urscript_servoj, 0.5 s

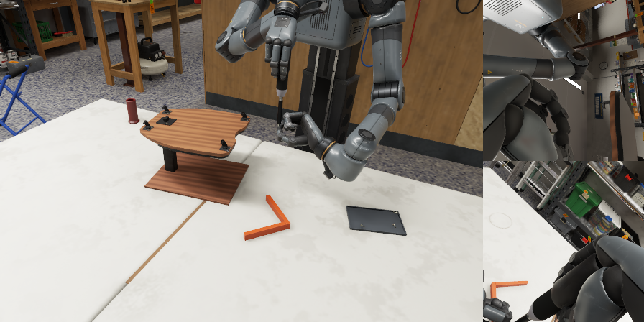R joints 51 3 -51 109 13 -102 52, 484 155 1133, 9 2 -100, 92 39 9, 13, tips 6 32 121, 25 64 124, 6 59 123, -14 43 57. L joints 5 20 10 84 125 -99 -143, 483 154 970, 49 -86 -9, 69 45 -57, 0, tips 18 -41 107, 24 -51 108, 6 -44 71, -13 -41 63. Torso joints 739. Base. Camera 1197 638 1406, -64 -55 -54, -66 75 2
servoj([0.8910, 0.0551, -0.8927, 1.9090, 0.2309, -1.7795, 0.9019]) # right
rq_move(220) # right
set_thumb([0.006, 0.032, 0.121]) # right
set_index([0.025, 0.064, 0.124]) # right
set_middle([0.006, 0.059, 0.123]) # right
set_ring([-0.014, 0.043, 0.057]) # right
servoj([0.0874, 0.3405, 0.1660, 1.4711, 2.1779, -1.7334, -2.4936]) # left
rq_move(255) # left
set_thumb([0.018, -0.041, 0.107]) # left
set_index([0.024, -0.051, 0.108]) # left
set_middle([0.006, -0.044, 0.071]) # left
set_ring([-0.013, -0.041, 0.063]) # left
set_torso([0.739])
set_base([0.000, 0.000, 0.0000])

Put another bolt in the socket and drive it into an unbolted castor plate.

servoj([0.9301, 0.1112, -0.8864, 1.9512, 0.3085, -1.7777, 0.9076]) # right
rq_move(255) # right
set_thumb([0.017, 0.062, 0.109]) # right
set_index([0.024, 0.047, 0.117]) # right
set_middle([0.006, 0.048, 0.118]) # right
set_ring([-0.013, 0.042, 0.057]) # right
servoj([0.0886, 0.3390, 0.1644, 1.4619, 2.1746, -1.7368, -2.5017]) # left
set_thumb([0.018, -0.037, 0.108]) # left
set_index([0.025, -0.056, 0.109]) # left
set_middle([0.006, -0.044, 0.073]) # left
set_ring([-0.013, -0.041, 0.065]) # left
set_torso([0.740])
set_base([0.000, 0.000, 0.0004])
